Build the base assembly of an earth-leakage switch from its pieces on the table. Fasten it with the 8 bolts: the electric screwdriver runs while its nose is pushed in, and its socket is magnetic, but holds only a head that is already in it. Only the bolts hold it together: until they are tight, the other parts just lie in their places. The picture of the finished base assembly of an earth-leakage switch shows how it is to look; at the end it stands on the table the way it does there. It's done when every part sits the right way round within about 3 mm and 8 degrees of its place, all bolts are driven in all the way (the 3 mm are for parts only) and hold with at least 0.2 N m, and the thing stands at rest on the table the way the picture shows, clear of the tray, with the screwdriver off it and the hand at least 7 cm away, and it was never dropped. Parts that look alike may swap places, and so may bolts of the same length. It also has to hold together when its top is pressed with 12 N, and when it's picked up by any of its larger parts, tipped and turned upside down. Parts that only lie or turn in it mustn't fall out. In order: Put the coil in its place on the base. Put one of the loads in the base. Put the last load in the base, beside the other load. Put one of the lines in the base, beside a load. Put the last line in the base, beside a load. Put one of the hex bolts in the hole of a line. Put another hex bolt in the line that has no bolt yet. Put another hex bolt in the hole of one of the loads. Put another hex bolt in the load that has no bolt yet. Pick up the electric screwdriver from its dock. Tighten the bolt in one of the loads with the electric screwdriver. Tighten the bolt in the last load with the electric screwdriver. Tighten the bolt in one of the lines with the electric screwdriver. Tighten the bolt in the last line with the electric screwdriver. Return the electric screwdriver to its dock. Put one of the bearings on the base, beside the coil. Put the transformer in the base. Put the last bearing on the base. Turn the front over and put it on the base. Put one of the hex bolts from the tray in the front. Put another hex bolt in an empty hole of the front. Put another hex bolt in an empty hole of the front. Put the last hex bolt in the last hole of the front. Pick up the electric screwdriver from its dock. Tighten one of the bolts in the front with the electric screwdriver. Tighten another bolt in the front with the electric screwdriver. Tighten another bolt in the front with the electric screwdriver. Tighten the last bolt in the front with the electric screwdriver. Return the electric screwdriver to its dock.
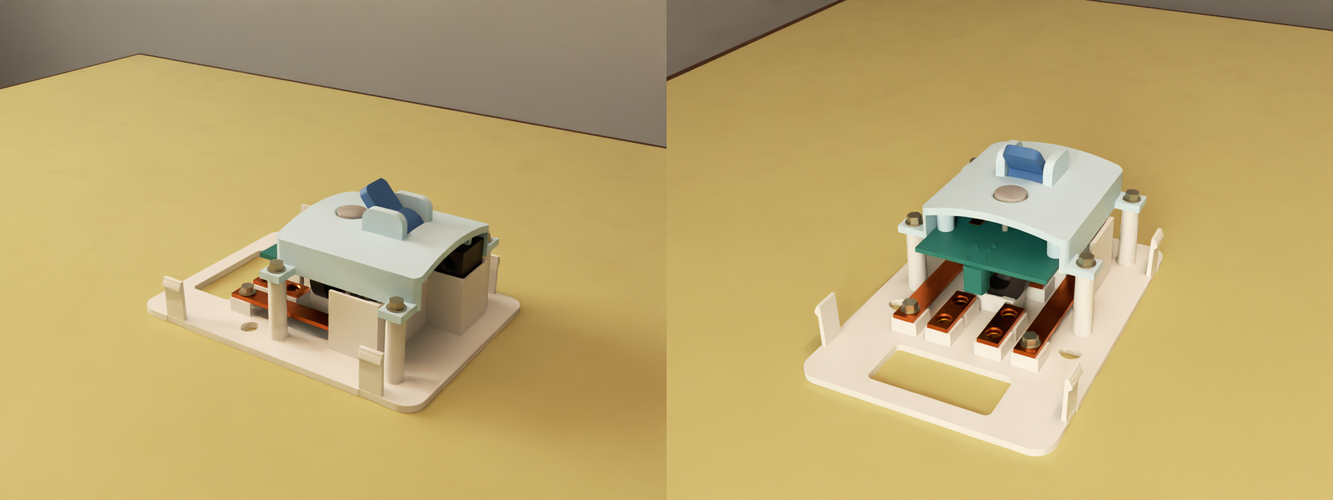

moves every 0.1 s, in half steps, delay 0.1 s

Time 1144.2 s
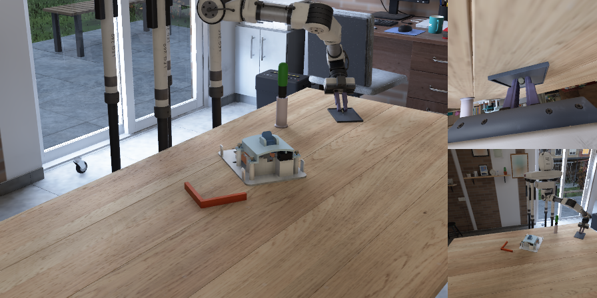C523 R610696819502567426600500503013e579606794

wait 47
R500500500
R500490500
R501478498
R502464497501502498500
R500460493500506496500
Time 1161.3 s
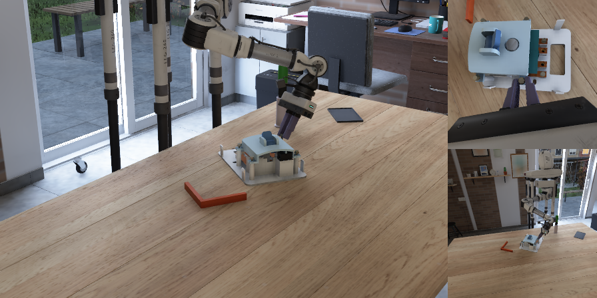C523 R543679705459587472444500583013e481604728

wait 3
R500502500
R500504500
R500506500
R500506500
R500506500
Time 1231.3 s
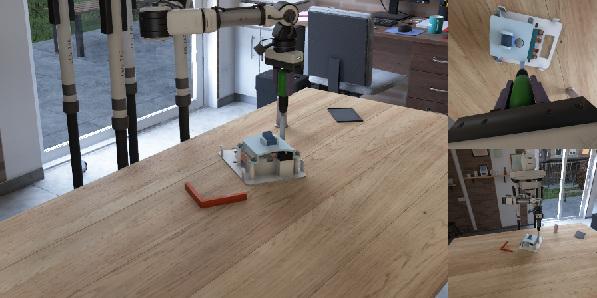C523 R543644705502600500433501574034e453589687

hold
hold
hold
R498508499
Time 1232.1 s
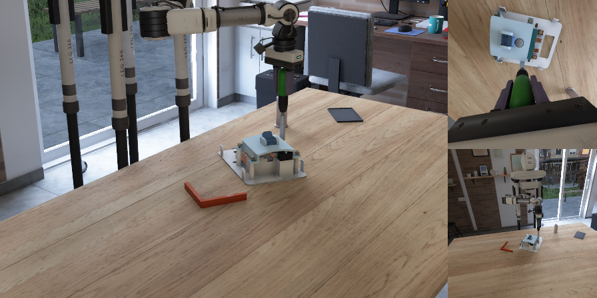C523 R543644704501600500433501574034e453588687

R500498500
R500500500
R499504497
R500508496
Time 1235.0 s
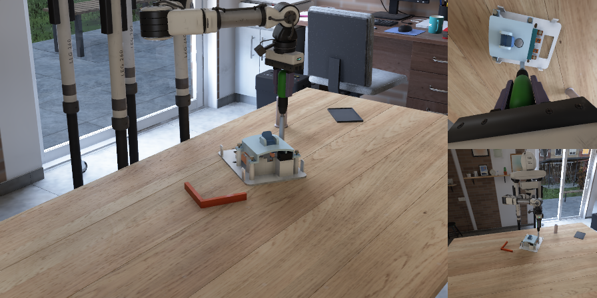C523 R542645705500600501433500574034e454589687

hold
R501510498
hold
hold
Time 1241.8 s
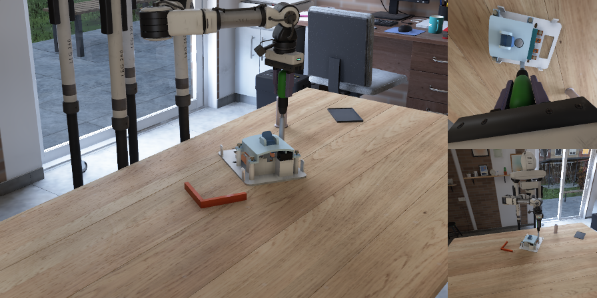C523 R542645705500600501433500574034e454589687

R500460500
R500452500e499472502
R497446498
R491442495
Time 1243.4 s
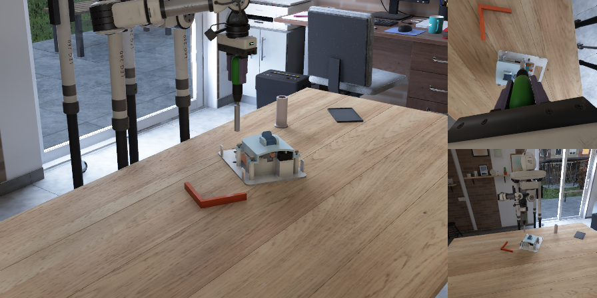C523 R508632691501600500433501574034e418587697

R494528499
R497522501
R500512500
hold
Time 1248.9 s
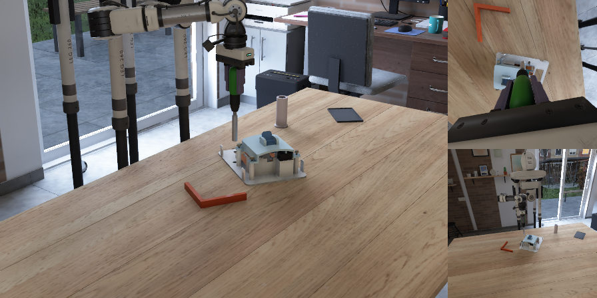C523 R507639690501600500433501574034e417591698

R508502507
R508502507
R508502507
R508504507
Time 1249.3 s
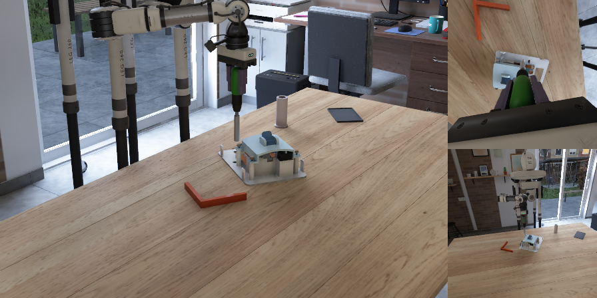C523 R508639692501600500433501574034e418591697

R508504507
R506504506
R502506504
R501508503501502498500
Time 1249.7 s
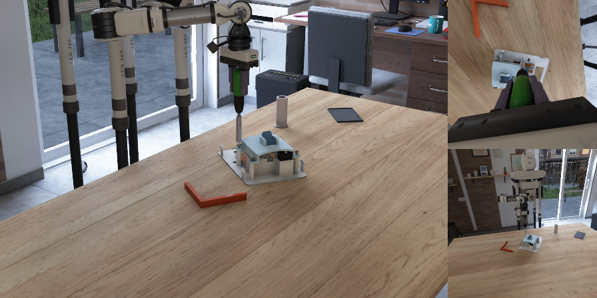C523 R510641693501600500433501574034e419591696

R500508500
R500506500e500498500
R500506500
R500506500
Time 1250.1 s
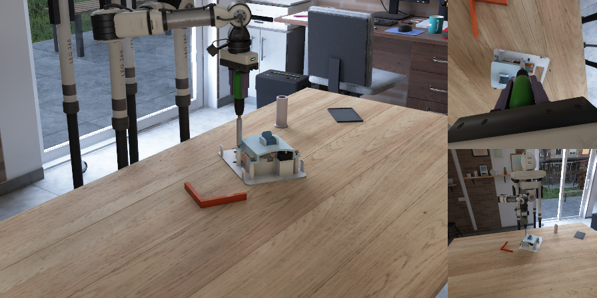C523 R510642693501600500433501575034e419592696

R500508500
R500510500
R500510500
hold
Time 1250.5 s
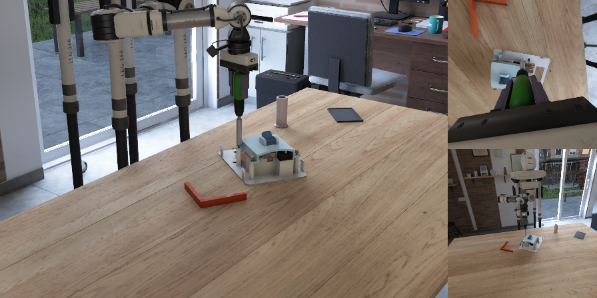C523 R509643693501600499434501575034e419592696

hold
R503508502
hold
hold
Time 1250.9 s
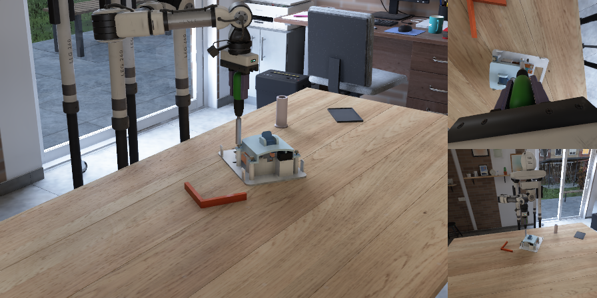C523 R510643693501600500433500574034e419593696

R501506498500500500500
R501506498
R500496500
R500494500
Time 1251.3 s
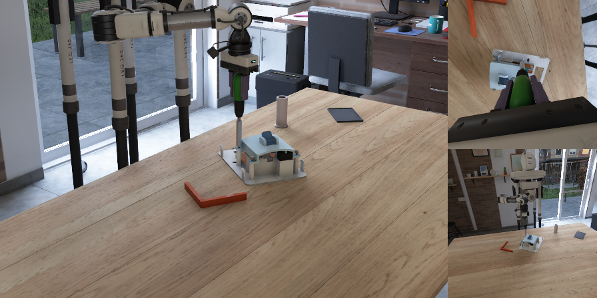C523 R510644693501600501433500574034e419593696

R500490500
hold
hold
R500500500
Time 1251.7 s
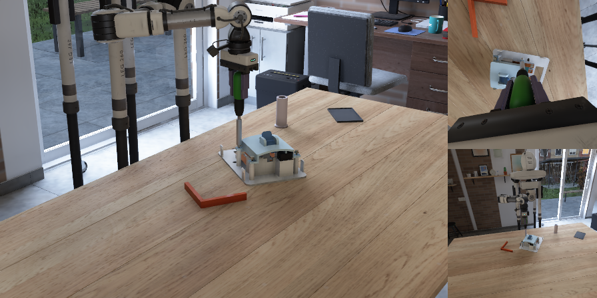C523 R510643693501600500433500574034e419592696

R501506498
R501508498
R501506498
hold
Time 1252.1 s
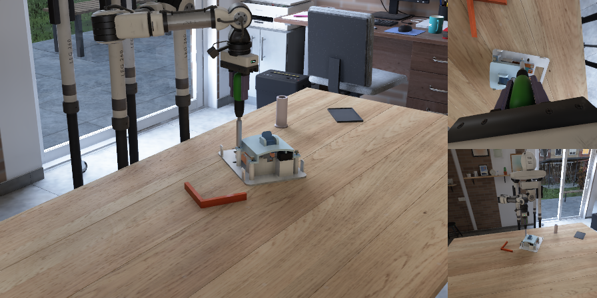C523 R510644693501600501433500574034e419593696

R502504501
hold
R499504502
hold
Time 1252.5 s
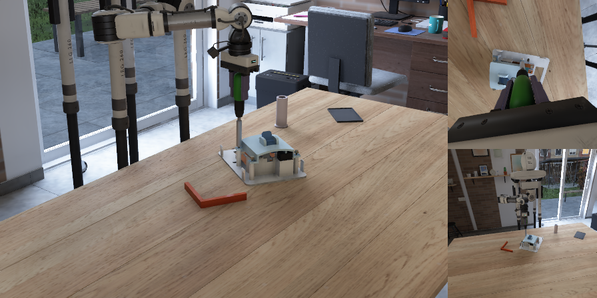C523 R510644693501600500433500574034e419593696

hold
R498504499
R499504497
hold
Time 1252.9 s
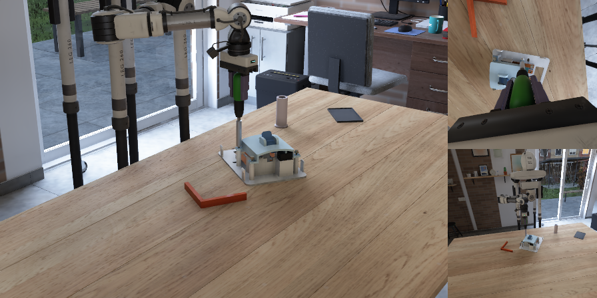C523 R510644693501600501433500574034e419593696

hold
hold
R502504501
hold
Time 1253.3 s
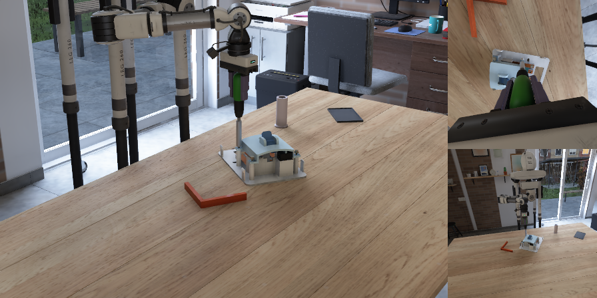C523 R510644693501600501433500575034e419593696

hold
hold
hold
hold
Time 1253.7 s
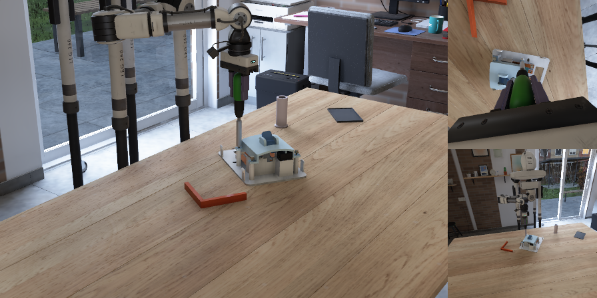C523 R510644693501600501433500574034e419593696

R501506498
R501508498
R500510500
hold
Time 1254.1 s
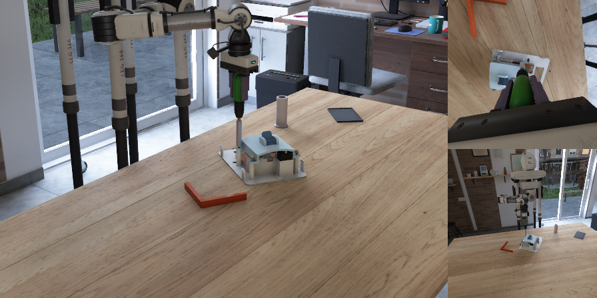C523 R510645693501600501433500574034e419593696

R501508498
R501508498
hold
hold
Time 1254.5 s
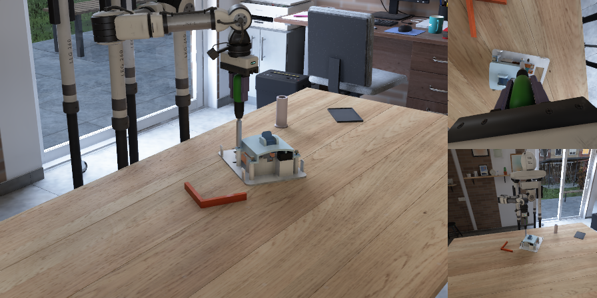C523 R510645693501600501433500574034e419594696

hold
R500508500
hold
hold
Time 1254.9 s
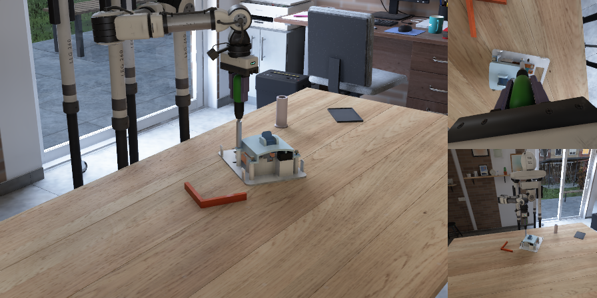C523 R510645693501600501433500574034e419594696

R501508498
hold
hold
hold
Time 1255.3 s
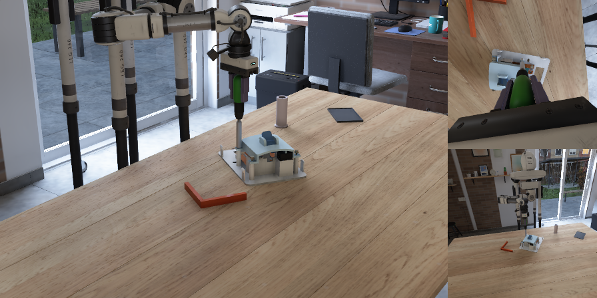C523 R510645693501600501433500574034e419594696

R500508500
hold
hold
hold
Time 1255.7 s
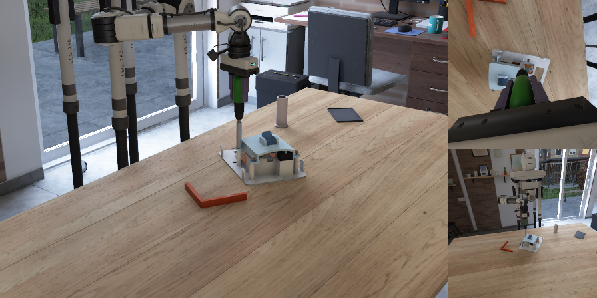C523 R510646693501600501433500574034e419594696

R501508498
hold
R501508498
hold
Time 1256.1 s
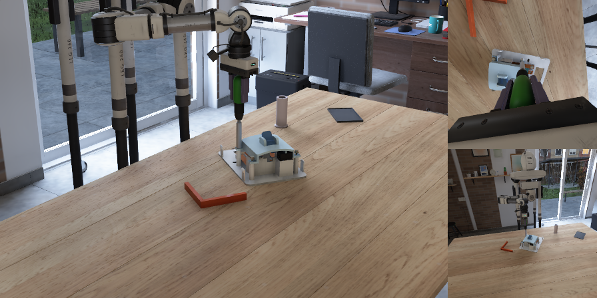C523 R510646693501600501433500574034e419594696

hold
hold
R500508500
hold
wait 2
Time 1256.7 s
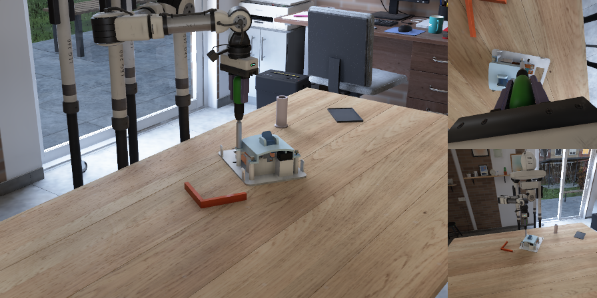C523 R510646693501600501433500574034e419594696

hold
hold
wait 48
R501500498
R500490500
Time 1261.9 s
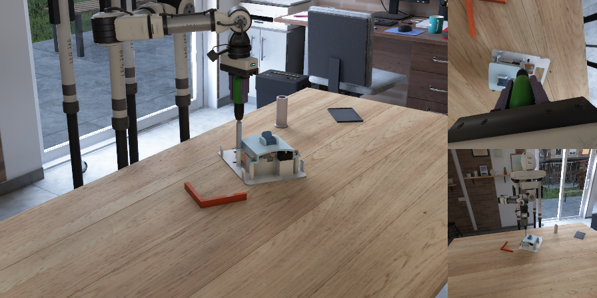C523 R510646693501600501433500574034e419594696

R500484500
R500476500e500482500
R500462500
R501460498
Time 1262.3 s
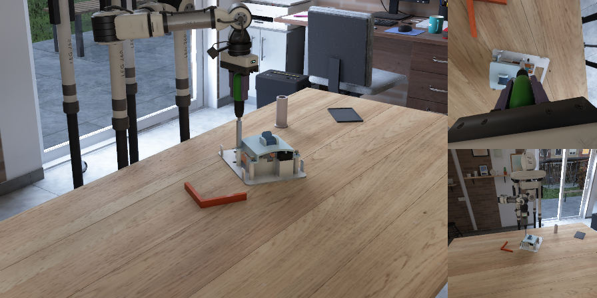C523 R510642693501600500433500574034e419591696

R502460489
R503464479
R506478462
R510492443
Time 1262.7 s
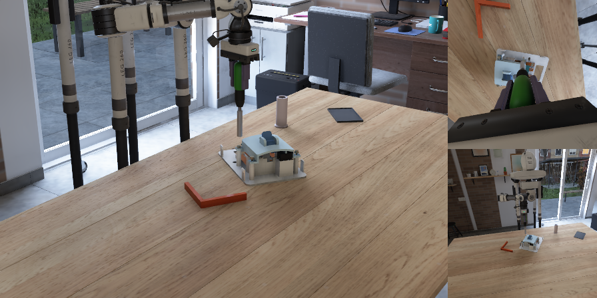C523 R510634690501600500433500574034e421588696

R515498426e522496490
R516498419
R515498426
R513500438
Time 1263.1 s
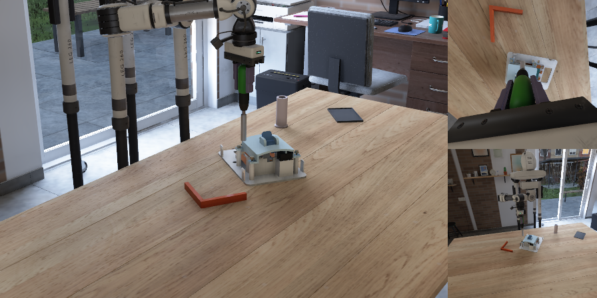C523 R513634674501600501433500574034e426588693

R509510457
R504518472
R502520485
R500516496e500502500
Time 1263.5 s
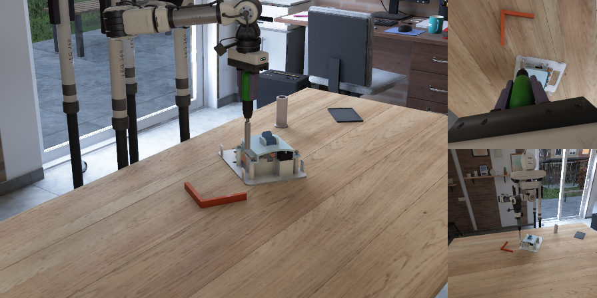C523 R515636666501600500433500574034e429590692

hold
R500500500
hold
hold
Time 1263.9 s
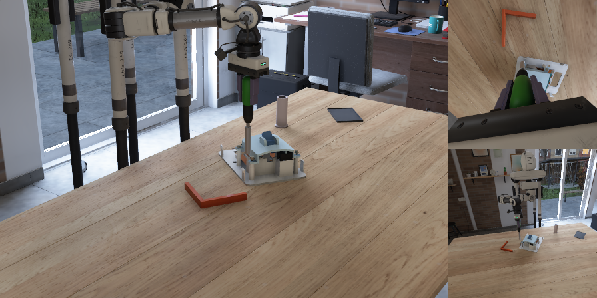C523 R515639665501600500433500574034e429590692

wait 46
R502498501
R504500505
R506500506
R506502506
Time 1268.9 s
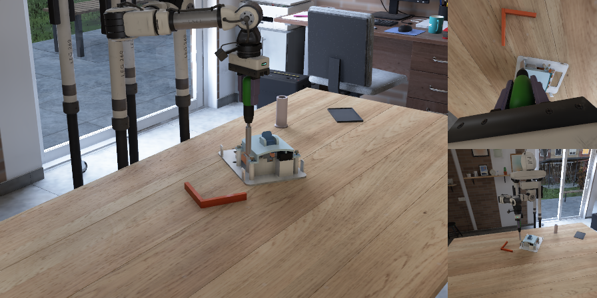C523 R516639666501600500433500574034e429590692

R506502506
R508502507
R508502507
R506502506
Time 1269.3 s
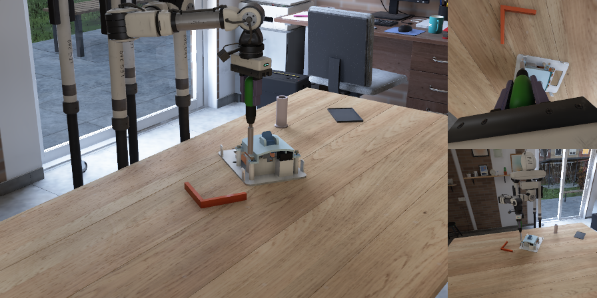C523 R517640667501600500433500574034e430591692

R506502506
R504504505
R502506504
R502506501
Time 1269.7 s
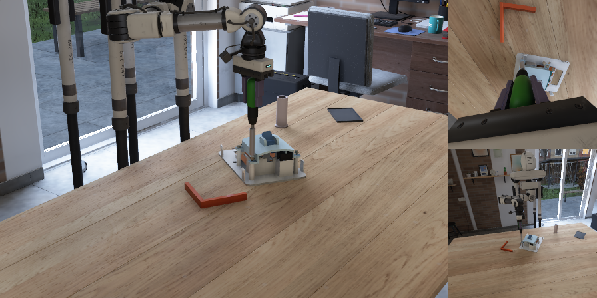C523 R518641668501600500433500574034e431591691

R500506500
R500506500
R500506500
R500504500
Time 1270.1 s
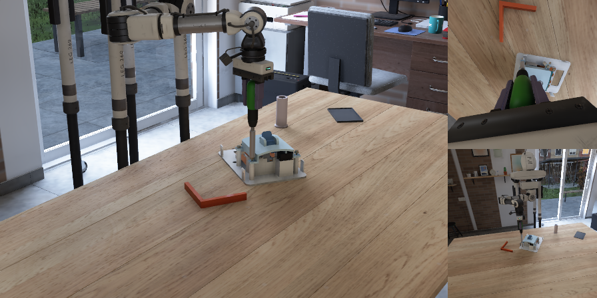C523 R518642668501600500433500574034e431592691

R500508500
R500512500
hold
hold
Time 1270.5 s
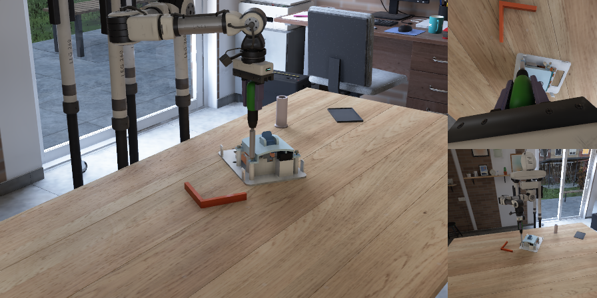C523 R518643668501600500433501575034e431593691

R501508503
hold
hold
hold
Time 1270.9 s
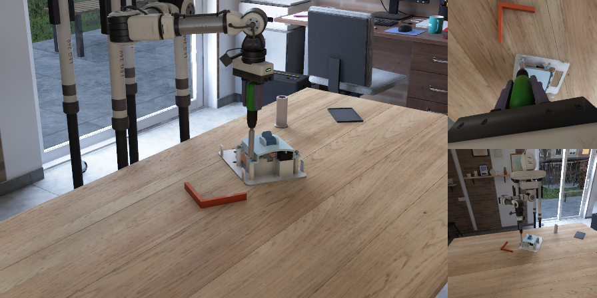C523 R518643669500600501433499574034e431593691

hold
hold
hold
R500496500
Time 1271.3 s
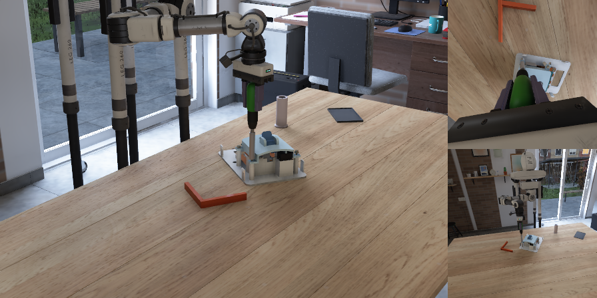C523 R518644668501600501433500574034e431593691

R500492500
R500488500
hold
R500494500
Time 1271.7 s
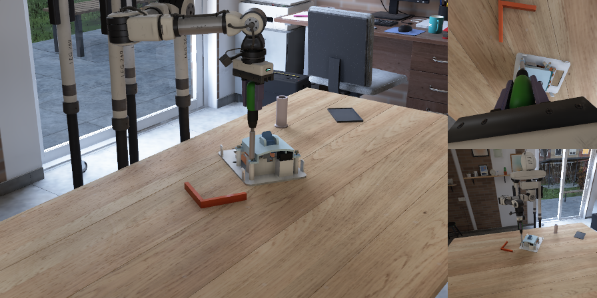C523 R518643668501600500433500574034e431593691

R501504498
R501510498
R501512498
hold
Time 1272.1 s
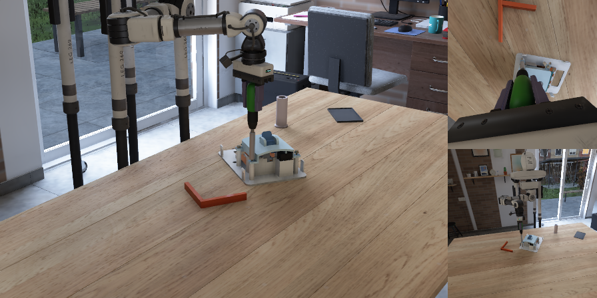C523 R518644668501600501433500574034e431594691

hold
R502504501
Re497496501
R499504502
hold
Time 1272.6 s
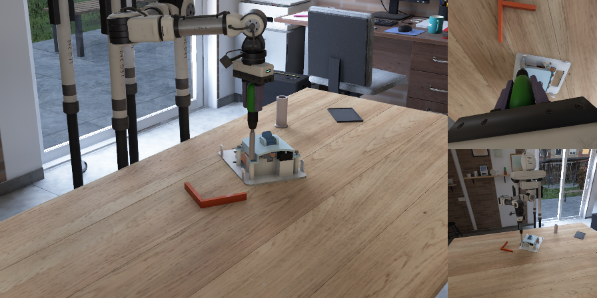C523 R518644668500600501433500574034e431593691

hold
R498504499
hold
R499506497
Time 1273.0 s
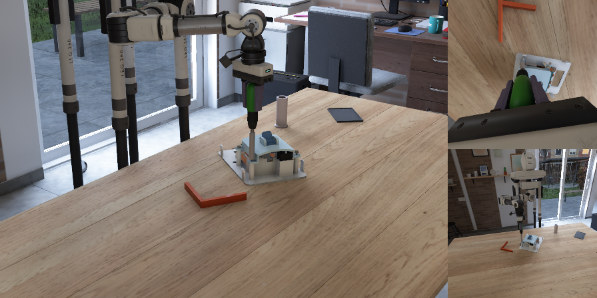C523 R518644669501600500433500574034e431593691

hold
hold
R500504500
hold
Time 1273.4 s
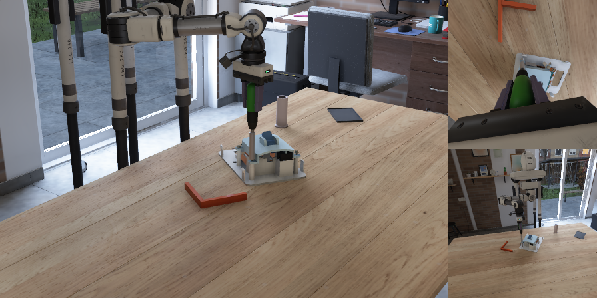C523 R518644668501600501433500574034e431593691

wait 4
R500506500
R500510500
R500512500
hold
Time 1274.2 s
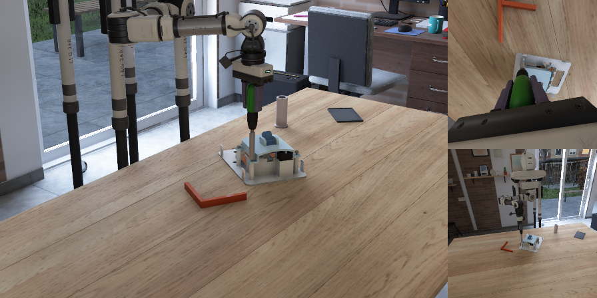C523 R518645669501600500433500574034e431593691

hold
R501508498
R501510498
hold
